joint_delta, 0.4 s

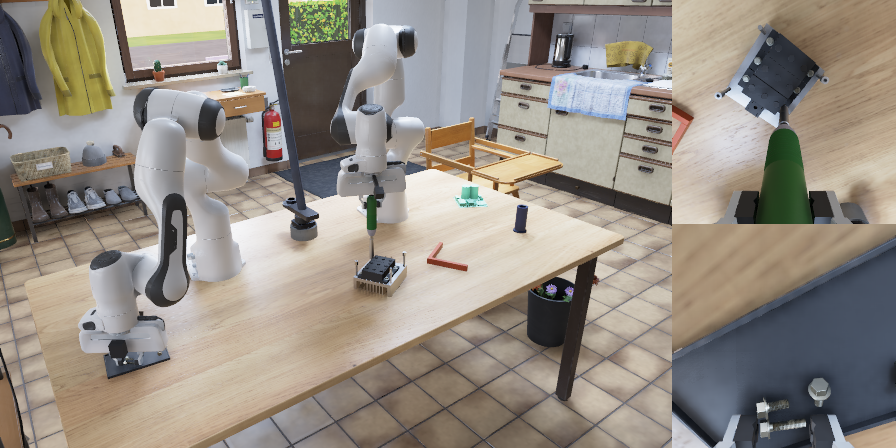R joints -21 31 -22 136 37 19 -43, 375 -726 17, 0 -1 -100, 55 83 0, 32. L joints 18 -7 29 139 4 45 19, 391 15 248, 2 -1 -100, -42 -91 0, 30. Camera 1548 -870 845, -76 50 -41, 56 83 -3

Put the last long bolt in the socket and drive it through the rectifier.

R500500500500500500500490 L500499500499501502499470
